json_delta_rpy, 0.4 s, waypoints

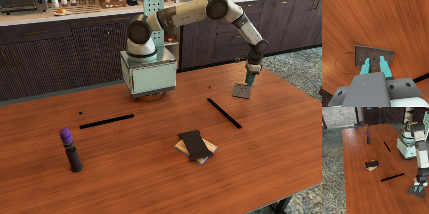R 198 536 830, 0 0 -100, 93 -37 0, 28. Camera 1099 -329 1505, -76 28 -59, 35 94 -1

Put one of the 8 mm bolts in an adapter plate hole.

{"arm": {"position": {"x": -29.3, "y": 18.3, "z": -21.3}, "rotation": {"roll": 0.0, "pitch": 0.0, "yaw": 13.1}, "grip": 0.25}}
